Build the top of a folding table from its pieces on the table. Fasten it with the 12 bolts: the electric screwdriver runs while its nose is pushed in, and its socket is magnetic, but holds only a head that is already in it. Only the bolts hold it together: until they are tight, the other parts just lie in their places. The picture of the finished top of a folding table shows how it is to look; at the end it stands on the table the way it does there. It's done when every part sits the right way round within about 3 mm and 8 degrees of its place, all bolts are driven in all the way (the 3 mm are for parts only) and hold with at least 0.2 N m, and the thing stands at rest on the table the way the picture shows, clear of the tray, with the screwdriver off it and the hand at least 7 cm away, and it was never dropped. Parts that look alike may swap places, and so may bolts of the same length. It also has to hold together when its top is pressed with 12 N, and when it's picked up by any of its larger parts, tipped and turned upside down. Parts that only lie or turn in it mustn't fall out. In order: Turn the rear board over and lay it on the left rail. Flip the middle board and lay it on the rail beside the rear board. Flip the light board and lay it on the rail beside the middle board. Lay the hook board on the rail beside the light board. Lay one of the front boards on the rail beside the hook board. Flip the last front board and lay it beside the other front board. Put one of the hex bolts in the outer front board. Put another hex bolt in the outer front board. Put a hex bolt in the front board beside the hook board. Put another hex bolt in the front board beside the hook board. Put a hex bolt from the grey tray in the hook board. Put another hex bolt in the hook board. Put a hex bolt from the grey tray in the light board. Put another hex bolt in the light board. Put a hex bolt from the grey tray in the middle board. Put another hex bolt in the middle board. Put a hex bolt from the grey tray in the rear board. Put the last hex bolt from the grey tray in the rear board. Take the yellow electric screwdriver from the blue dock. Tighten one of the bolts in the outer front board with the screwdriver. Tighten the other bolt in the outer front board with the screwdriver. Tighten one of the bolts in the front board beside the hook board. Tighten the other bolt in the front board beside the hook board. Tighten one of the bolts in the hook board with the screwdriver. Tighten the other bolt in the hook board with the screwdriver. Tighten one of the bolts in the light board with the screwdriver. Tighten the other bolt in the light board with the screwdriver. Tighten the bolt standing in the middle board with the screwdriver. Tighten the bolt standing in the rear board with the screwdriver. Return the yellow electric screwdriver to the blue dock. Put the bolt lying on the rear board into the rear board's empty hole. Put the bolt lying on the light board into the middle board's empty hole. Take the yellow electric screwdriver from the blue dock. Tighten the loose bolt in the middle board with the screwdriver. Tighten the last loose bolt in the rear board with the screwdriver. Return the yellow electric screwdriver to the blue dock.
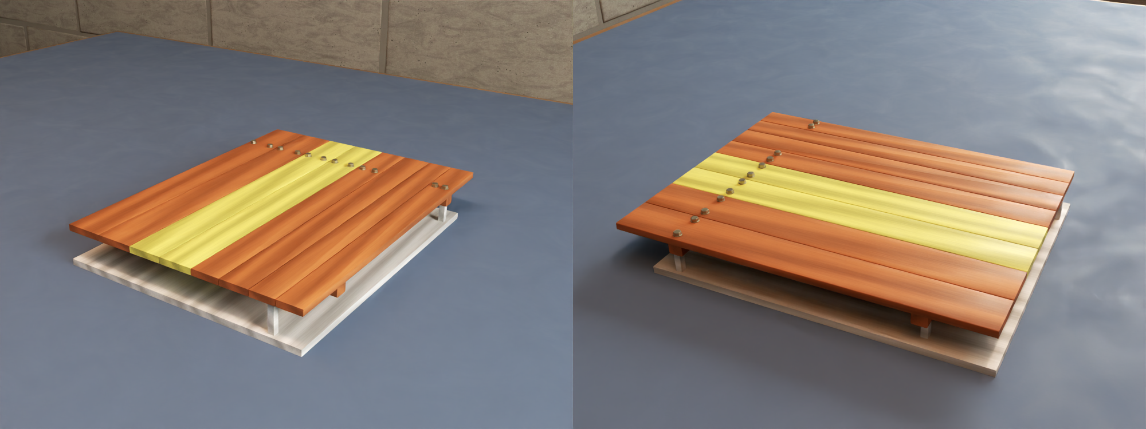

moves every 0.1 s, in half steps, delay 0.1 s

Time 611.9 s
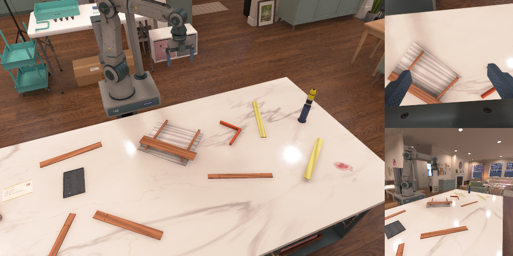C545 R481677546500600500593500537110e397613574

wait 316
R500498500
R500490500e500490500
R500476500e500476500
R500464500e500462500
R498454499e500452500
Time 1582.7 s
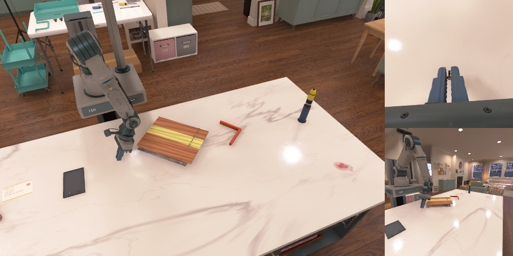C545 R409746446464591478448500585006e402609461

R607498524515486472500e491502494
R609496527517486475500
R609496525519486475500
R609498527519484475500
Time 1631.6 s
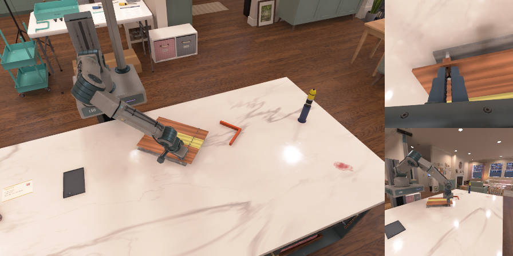C545 R482751451520594528416502554006e401642444

hold
hold
hold
hold
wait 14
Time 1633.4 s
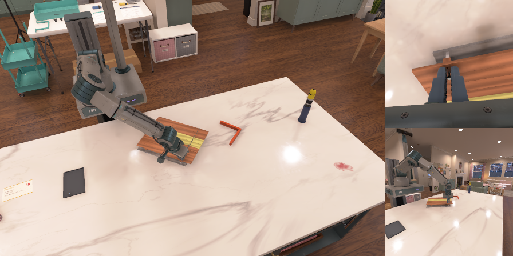C545 R482751451520594528416502554006e401642444

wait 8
R500500500500500500515
R500500500500500500506
hold
hold
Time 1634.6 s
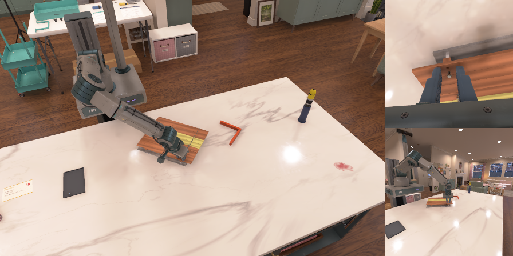C545 R482751451520594528416502554012e401642444

R498498500
R496488499
R491476496498502502500
R468474486491506506500
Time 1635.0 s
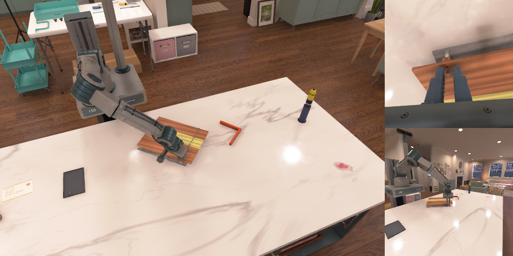C545 R481750451520594528416502554012e400642444

R438480474484512511500
R415490466479516516500
R403498461478518520500
R402504461476518522500
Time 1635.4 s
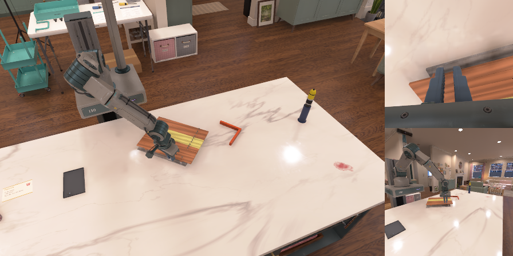C545 R468746445514598514421502562012e398629448

R401506463476518522500
R401504463477518522500e518454532
R402504461479520525500
R400504461479520525500
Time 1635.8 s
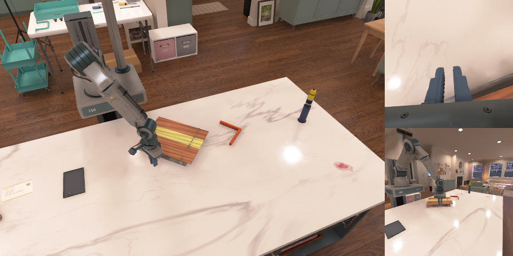C545 R447747437499600497430502571012e400617455

R399502465479518527500
R398500467481518527500
R398498467481518527500e524492515
R398500467483520527500
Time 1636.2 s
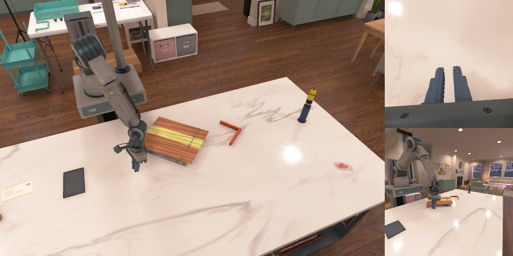C545 R426748430480597484440501580012e406612460

R398498467483520527500
R398498467484518530500
R396498466484518530500
R394500468486520530500
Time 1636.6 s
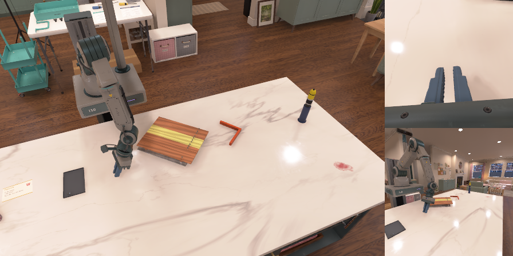C545 R405747423459588477452500588012e410613461

R396498470486520530500
R398498471488518530500
R400496469488518530500
R398496469490520531500
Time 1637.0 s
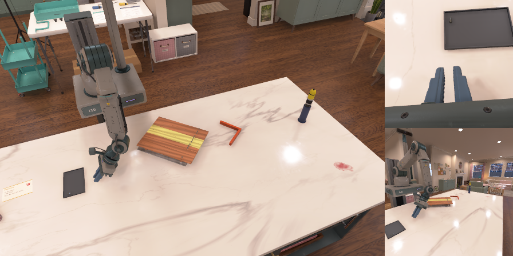C545 R383747416438575477464499593012e412619459

R400496471490520531500
R403502474492518531500
R409508477494516529500e487560469
R430518481496512522500
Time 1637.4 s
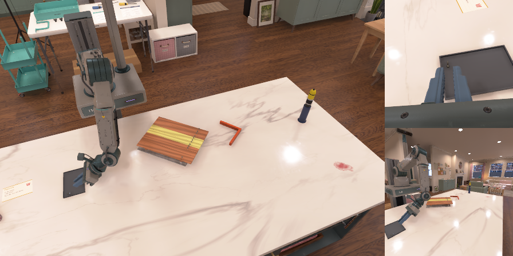C545 R363747410421558483478499598012e412629453

R456530486497508514500
R481536492499504508500
R493536497
R498524498
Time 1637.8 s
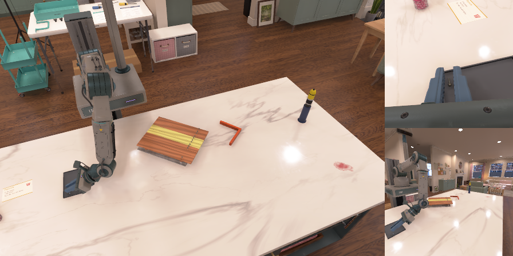C545 R354753407415550486484499599012e410641448

R500510500
hold
hold
hold
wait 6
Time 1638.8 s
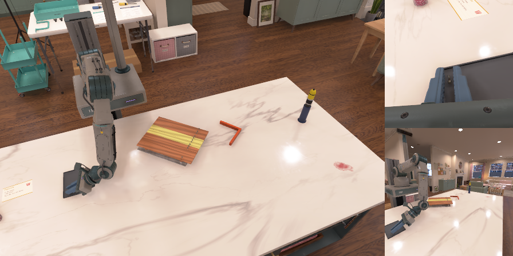C545 R354755407415550486483499599012e410644447

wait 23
R500502500
R498506500500494500500
R498512500498490498500
R498514500498488498500
R500514500500490498500
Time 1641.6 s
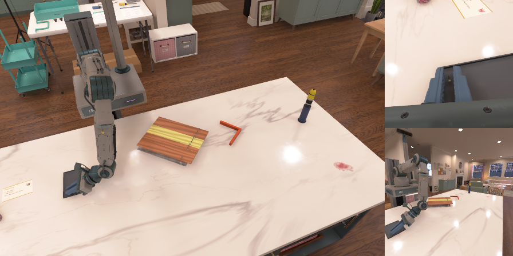C545 R354757407416551482479500598012e411645448

R500508502500494500500
R497502506
R497498507
R497498507
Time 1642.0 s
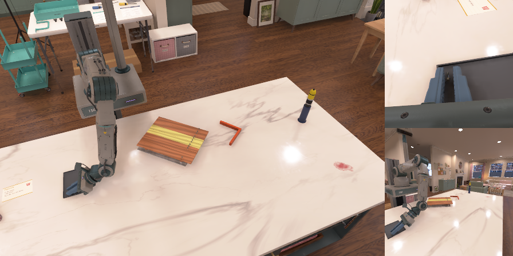C545 R354758408417551479475500597012e413646448

R499500506
R499500504
hold
R500498500
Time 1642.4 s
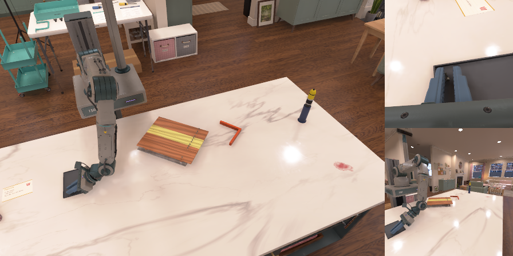C545 R353758409417551479475500597012e413646449

R500496498
R502492498
R500490498
R500490498
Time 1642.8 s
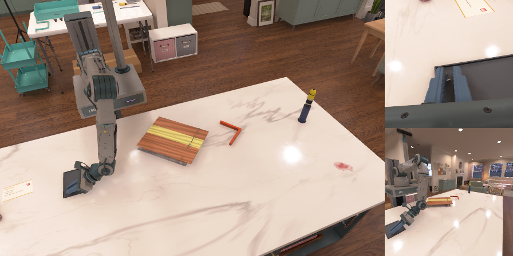C545 R353757409417551479475500597012e413645449

hold
hold
hold
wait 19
R500500500500498500500
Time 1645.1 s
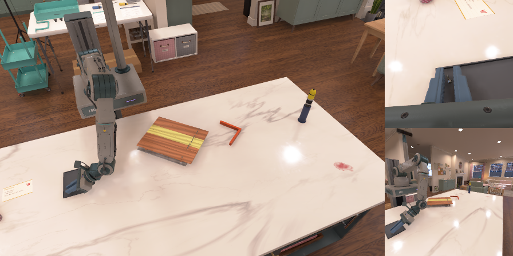C545 R353756408417551479475500597012e413644449

R500502500500488500500
R498504498500476500500
R500506498502470500500
R500508500502470500500
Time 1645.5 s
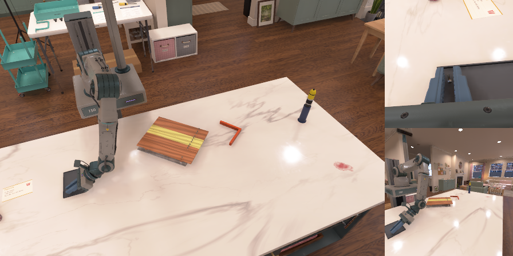C545 R353757408419551470465500594012e416644450

R500508500500478500500
R500510500500488500500
R500510500500494500500
R500510500
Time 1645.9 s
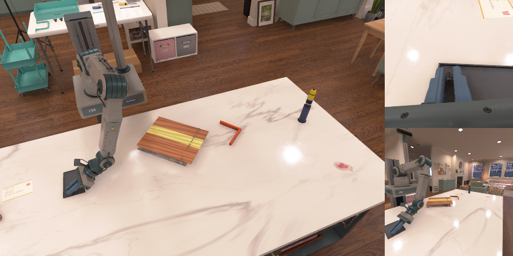C545 R353759408424551459452499588012e421646453

hold
hold
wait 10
R500502500500500500488
hold
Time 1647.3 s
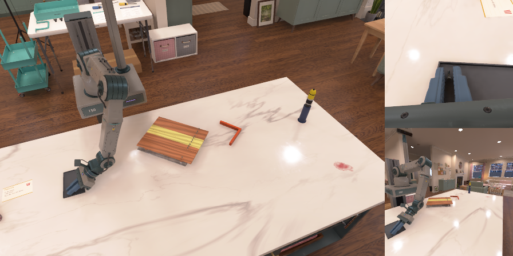C545 R353759408425551459452499587012e421648453

hold
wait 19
R500494500
R500480500
R506460501502500498500
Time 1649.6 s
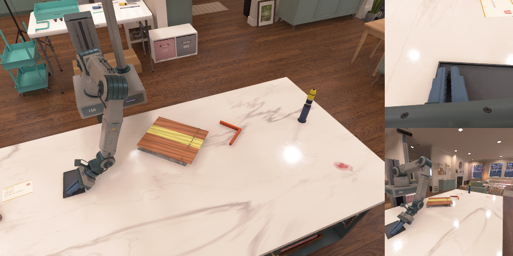C545 R353759408425551458451499587006e422647453

R515444505503500494500
R537446511506496489500
R566462518510492481500
R591480525515490476500
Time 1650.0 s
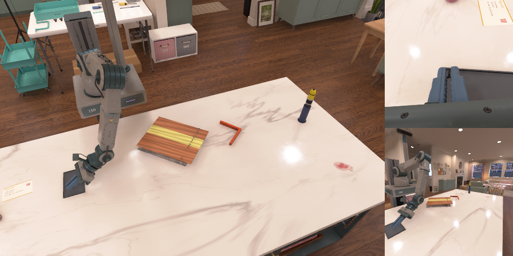C545 R357749409427555459450499587006e421635456

R604494530517490473500
R606500530519490473500
R607500528519488473500
R605498528520488471500
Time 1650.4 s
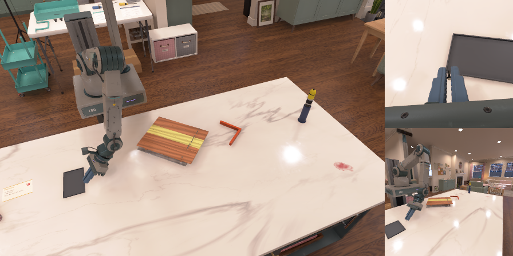C545 R377747415442571461444499583006e420621463

R602498531520490471500
R602498531521490473500
R606498532521488473500
R606498534523488474500
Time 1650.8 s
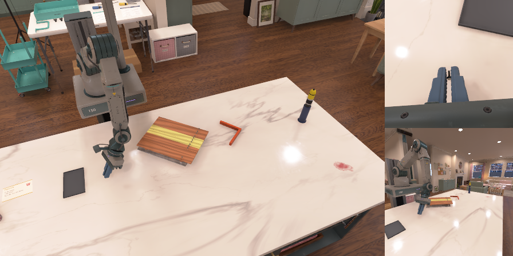C545 R399746421460586468437499578006e416612466

R605498536523488474500
R605500536523490474500
R607498536523490474500
R605498536525488476500
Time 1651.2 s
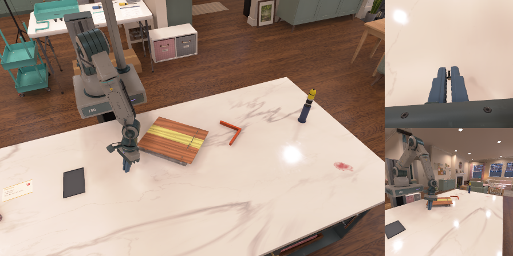C545 R421746429479596480431499572006e408609464

R604498532525488476500
R604498530525490476500
R605498528527490477500
R604498532527488477500
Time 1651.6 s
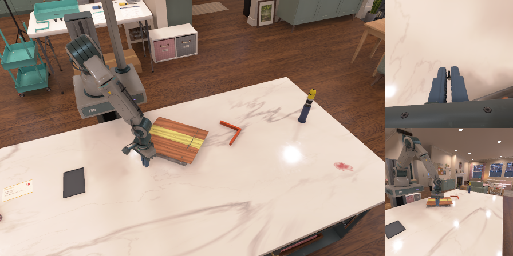C545 R443745436496600496425500566006e401613458

R603496536527488477500e478562457
R602496540526488479500
R600494539526490480500
R587498535524492482500
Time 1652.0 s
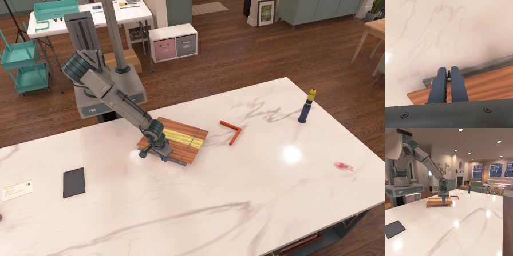C545 R465744443511598515419500559006e397625450

R565508524519494487500
R541518512512496492500
R522526504505498495500
R508522501
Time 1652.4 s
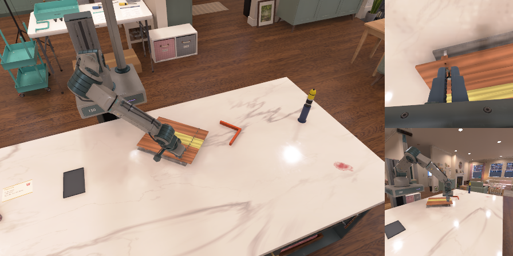C545 R479745448519594529416500555006e400637445

R502512500
R500502500500500500500
hold
hold
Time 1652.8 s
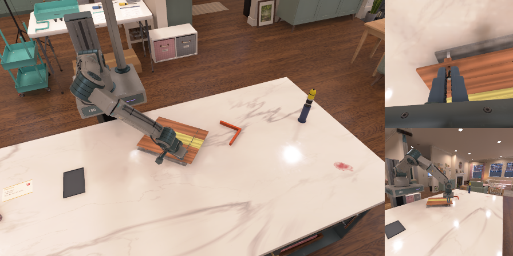C545 R481748448520593530416500555006e400640445

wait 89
R500502500
R500506500
R500510500498500502500
R500508500
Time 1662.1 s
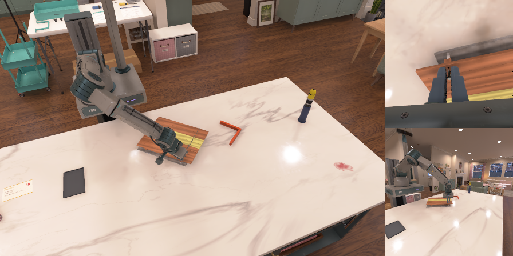C545 R480749448520593530416500555006e401640445

hold
R500500500
hold
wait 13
R500506500
